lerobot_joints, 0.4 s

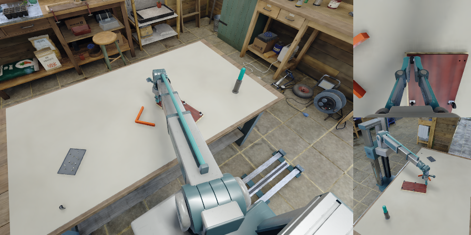R joints 17 79 138 130 6 -71 -36, 769 -199 47, 15 5 -99, 29 -96 0, 7. Torso joints 680. Base. Camera 18 130 902, 51 -33 -79, -54 -84 0
{"j1.pos": 17.1, "j2.pos": 79.0, "j3.pos": 137.6, "j4.pos": 129.9, "j5.pos": 5.6, "j6.pos": -71.0, "j7.pos": -35.5, "grip.pos": 7, "t1.pos": 680.0, "forward.pos": 0.0, "left.pos": 0.0, "turn_left.pos": 0.0}

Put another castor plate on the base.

{"j1.pos": 17.2, "j2.pos": 78.3, "j3.pos": 135.9, "j4.pos": 128.3, "j5.pos": 6.0, "j6.pos": -69.7, "j7.pos": -35.9, "grip.pos": 0, "t1.pos": 680.0, "forward.pos": 0.0, "left.pos": 0.0, "turn_left.pos": 0.0}
